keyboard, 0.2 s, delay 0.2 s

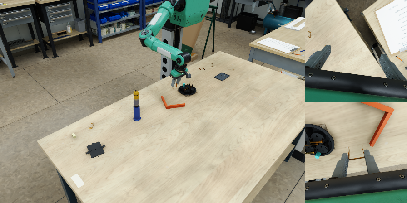R 155 828 1347, -16 97 20, -77 0 -64, 35. L 875 523 1990, 0 100 1, 100 0 -2, 110. Base. Camera 960, 0 59 81, 100 0 0

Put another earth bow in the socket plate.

R> d16 f10 s1 i3 e3 j2 x9
